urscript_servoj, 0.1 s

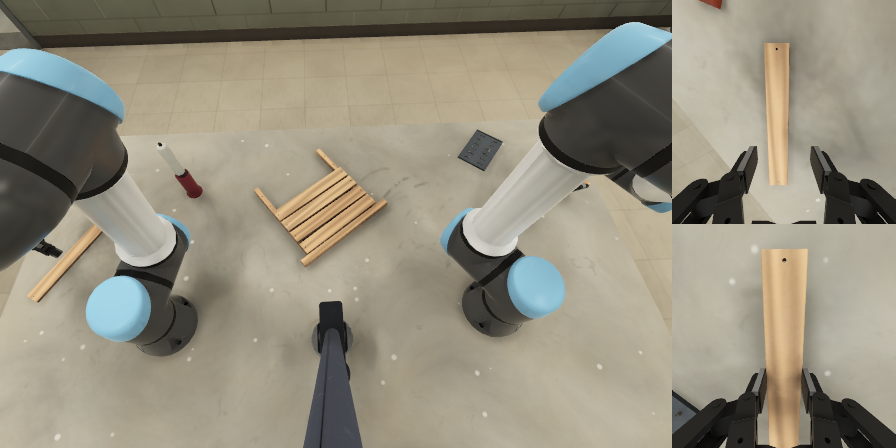R joints -56 2 133 135 90 -154, 392 -668 71, 1 0 -100, -99 -15 -1, 37. L joints -79 -12 139 127 90 -109, 252 716 104, 0 0 -100, -49 -87 0, 58. Camera -97 -3 844, 45 -2 -89, -5 -100 0
servoj([-0.9726, 0.0292, 2.3233, 2.3489, 1.5669, -2.6939]) # right
rq_move(145) # right
servoj([-1.3846, -0.2083, 2.4209, 2.2163, 1.5712, -1.8964]) # left
rq_move(82) # left

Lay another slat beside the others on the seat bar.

servoj([-0.9035, -0.0609, 2.3341, 2.2699, 1.5668, -2.6475]) # right
rq_move(255) # right
rq_move(80) # left
